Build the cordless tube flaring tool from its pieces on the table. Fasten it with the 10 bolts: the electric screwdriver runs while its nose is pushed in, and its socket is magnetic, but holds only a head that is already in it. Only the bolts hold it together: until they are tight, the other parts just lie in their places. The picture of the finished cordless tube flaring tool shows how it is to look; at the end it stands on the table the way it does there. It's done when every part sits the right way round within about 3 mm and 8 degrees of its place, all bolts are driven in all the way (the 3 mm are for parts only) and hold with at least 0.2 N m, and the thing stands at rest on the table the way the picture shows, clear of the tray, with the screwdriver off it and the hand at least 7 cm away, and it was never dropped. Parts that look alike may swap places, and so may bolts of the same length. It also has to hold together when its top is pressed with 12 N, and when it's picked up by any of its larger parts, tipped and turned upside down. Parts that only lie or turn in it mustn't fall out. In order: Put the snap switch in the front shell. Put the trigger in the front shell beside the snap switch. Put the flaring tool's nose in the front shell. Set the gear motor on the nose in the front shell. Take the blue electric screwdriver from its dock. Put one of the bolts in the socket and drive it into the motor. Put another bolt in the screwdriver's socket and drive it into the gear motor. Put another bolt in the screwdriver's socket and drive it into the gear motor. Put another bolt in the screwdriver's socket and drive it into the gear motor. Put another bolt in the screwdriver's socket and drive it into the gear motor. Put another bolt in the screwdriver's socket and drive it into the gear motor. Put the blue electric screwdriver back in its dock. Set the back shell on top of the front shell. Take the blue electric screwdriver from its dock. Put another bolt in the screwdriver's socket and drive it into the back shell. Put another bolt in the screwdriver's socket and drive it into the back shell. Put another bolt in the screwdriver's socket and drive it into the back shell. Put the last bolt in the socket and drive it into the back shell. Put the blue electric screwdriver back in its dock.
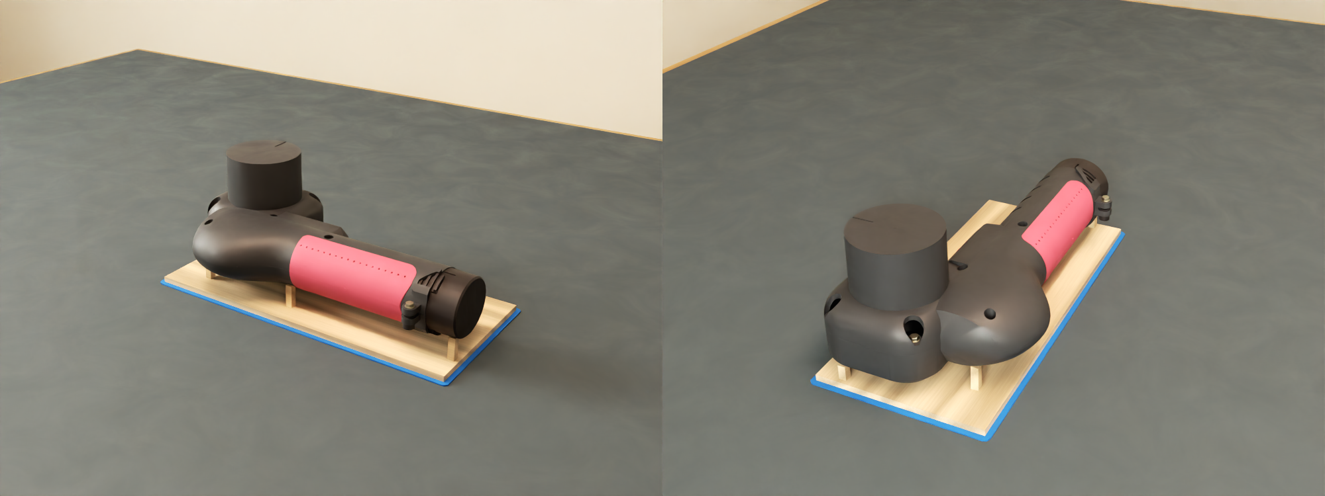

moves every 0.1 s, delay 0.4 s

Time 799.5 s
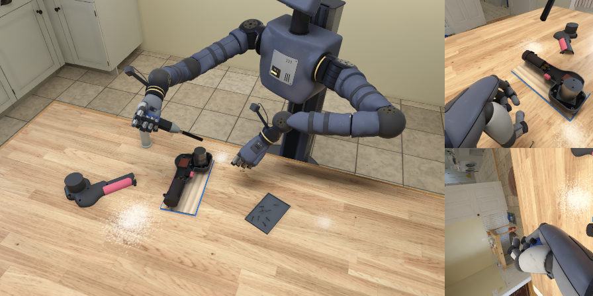C544 R443665437527470409447574460000t537565602i521538569m505537569r491533568l478530567e465695560 L514728463466588534563494577003t518466607i518439608m506457572r490460564l479461558e623667445

L509517511486523494500e490494500
L508513509488519495500
Rt497509495i500507485 L506509507491514497500e496503500
L505506505495509498500
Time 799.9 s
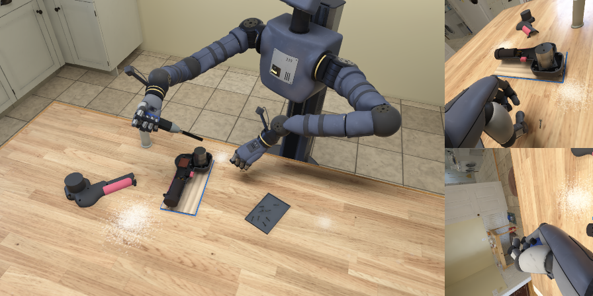C544 R443665437527470409447574460000t536565602i521538569m505537569r491533568l478530567e465694561 L519740469492599514593502538003t518466607i518439608m507457574r490460566l479461560e618665445

Rm500507483 L503503502498504498500e501505499
hold
L501500500500500500500
Ri499507485
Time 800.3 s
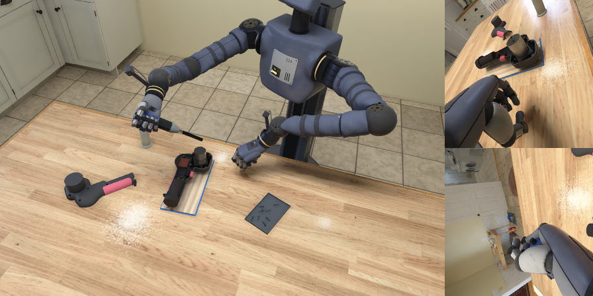C544 R443665437527469409447574460000t536565602i520538569m505537569r491533568l478530567e465695560 L522744471499600502598501517003t518466607i518439608m507457574r490460566l479461560e615665445

L500500501
hold
hold
hold
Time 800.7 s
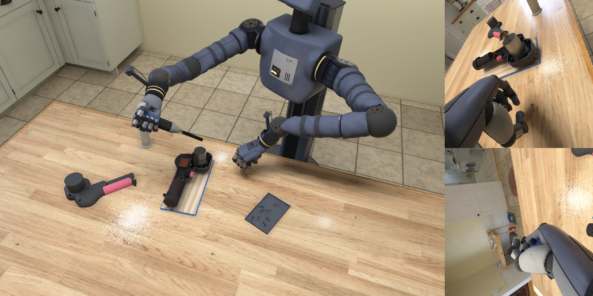C544 R443665437527469409447574459000t536565602i520538569m505537569r491533568l478530567e465695560 L523745471500600501599500515003t518466607i518439608m507457574r490460566l479461560e616666445

Rt498509494
Ri501507484
hold
hold
hold
hold
hold
hold
hold
hold
hold
hold
hold
hold
Rm500507484
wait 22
L500500500500496501500i500501500
L500502501500491501500
Rl499508478 L501503502501485502500
L501504502502479503500
L500504503503472504500
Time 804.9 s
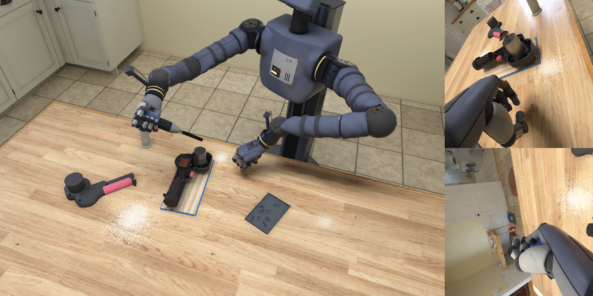C544 R443665437527470409447574459000t536565602i520538569m505537569r491533568l478530567e465695560 L522745471500600501598500518003t518466607i518439608m507457574r490460566l479461560e615667444

Rm500507483 L499505504503467505500e480514498
Rt497509495l500508478 L499506504503465505500
L499506504503465505500
L500506504503466504500e469515502
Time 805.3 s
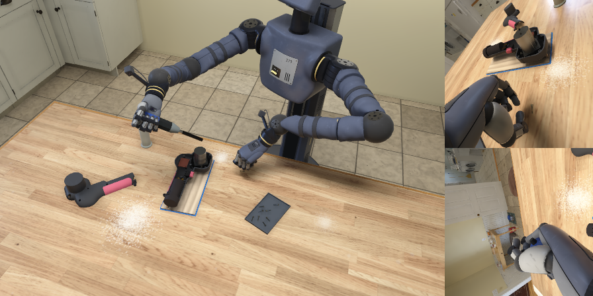C544 R443665437527470409447574460000t536565602i520538569m505537569r491533568l478530567e465695560 L522747472495600504588503547003t518466607i518440608m507457574r490460566l479461560e613673444

Re500501500 L501505504503468504500
L500505503502473504500
L500505503502478503500
L500502502501484502500e483507503
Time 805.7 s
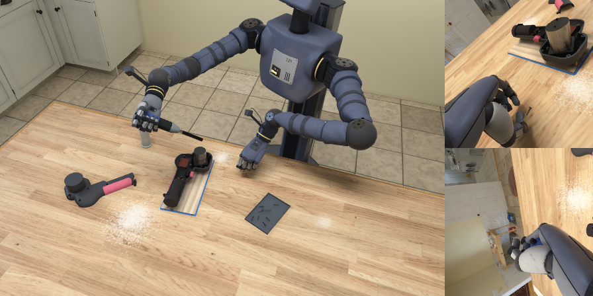C544 R443665437527470409447575460000t536565603i520538569m505537569r491533568l478530567e465694560 L522749473486599504557505582003t518466607i518440608m507457574r490460566l479461560e605678443

Rl501509478 L500501502501490501500
L501500502501495500500
Rt497510494 L501499501500498500500
hold
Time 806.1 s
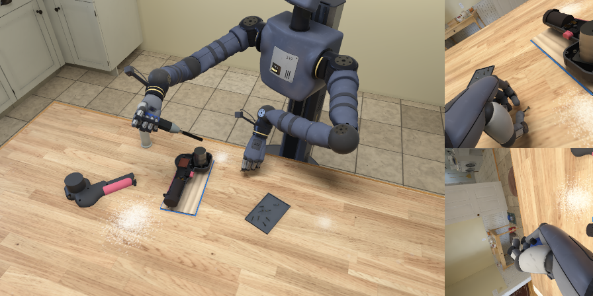C544 R443665437527470409447574460000t536565603i520538569m505537569r491533568l478530567e465694561 L522751475480598501522503598003t518466607i518440608m507457574r490460566l479461560e594684445

Ri500507485
hold
Rl500508478
Rt498510493
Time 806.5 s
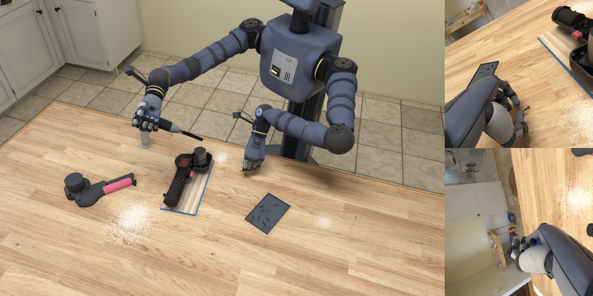C544 R443664437527469409447574459000t536565603i520538569m506537569r491533568l478530567e465695560 L522751475479598500515503599003t518466607i518440608m507457574r490460566l479461560e591685446

hold
hold
Rl500508478
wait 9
Rt497509494
hold
hold
hold
hold
hold
hold
hold
hold
Ri500507484
hold
hold
hold
hold
hold
hold
hold
hold
Rm499507484
hold
hold
hold
hold
Rt498509495
hold
Rm500507484 L500500500
L499504499500502500500
L499509498500505500500
L499512498500506499500
L499513497500505500500
L499511497500503500500
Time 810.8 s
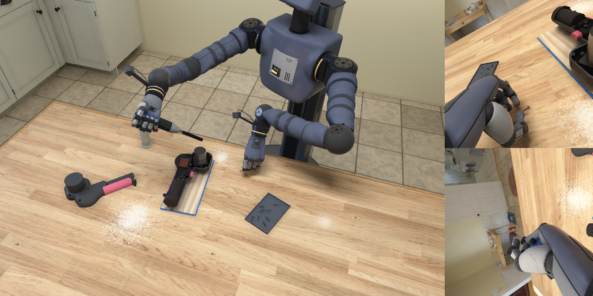C544 R443665437527469409447574459000t537565603i520538569m505537569r491533568l478530567e465695560 L521752475479598500516503599003t518466607i518440608m507457574r490460566l479461560e591686446

L500509499
L500505501
Ri501507484
hold
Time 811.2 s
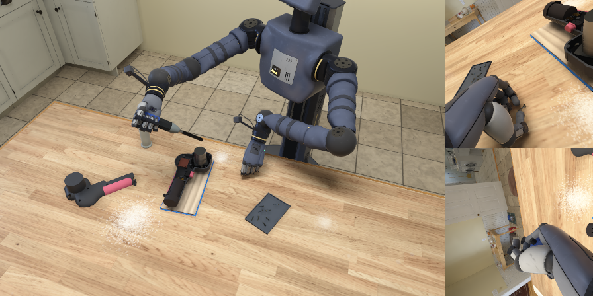C544 R443665437527470409447574460000t537565603i520538569m505537569r491533568l478530567e465695560 L521757474480598502523503597003t518466607i518440608m507457574r490460566l479461560e592687445

L500503500
Lt499501502
hold
Lt499497501i500505500
Lt500497501
L501504500i501505500
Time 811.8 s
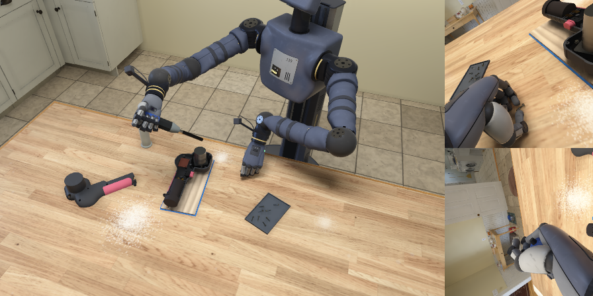C544 R443664437527469409447574459000t537565603i521538568m505537569r491533568l478530567e465695560 L521758474480598502523503597002t518465605i518440608m507457574r490460566l479461560e593688446

Ri500507485l499508478 Lt500497501i500505500
Li501505500
Lt500500501
Lt501497498i501504497m500499499r500500499l500500499
Rt497510493l500508478 Lt501491495i502508494m500500497r500500497l500500497
